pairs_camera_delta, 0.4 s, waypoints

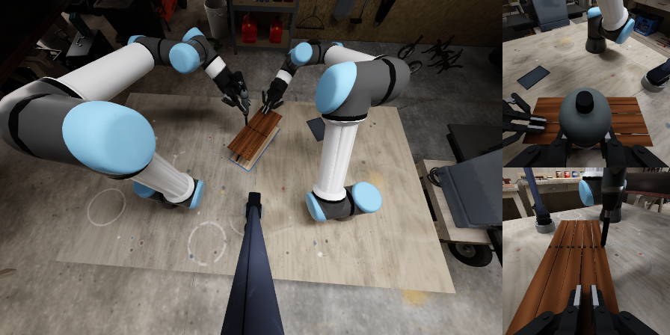R 79 -302 869, -49 85 19, -83 -52 21, 10. L -32 -274 720, 62 63 47, -56 78 -30, 31. Camera 839, 0 -37 -93

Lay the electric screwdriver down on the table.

R: position x=+43 y=-83 z=-34 | L: position x=+0 y=-4 z=-9 rotation rx=+0.0 ry=+0.1 rz=+0.0 grip=-21
